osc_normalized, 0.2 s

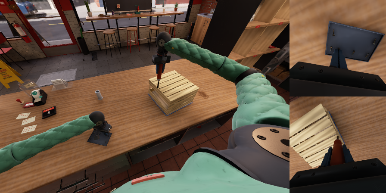R 703 -369 1105, 0 0 -100, 10 100 0, 30. L 551 115 775, 0 0 -100, 56 83 0, 2. Base. Head -21 46. Camera 137 -31 1524, 64 -25 -72, -36 -93 0

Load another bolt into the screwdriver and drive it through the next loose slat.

[0.004, 0.000, 0.011, 0.000, 0.000, 0.000, 0.62, 0.000, 0.000, 0.000, 0.000, 0.000, 0.000, 0.99, 0.000, 0.000, 0.000, 0.000, 0.000]
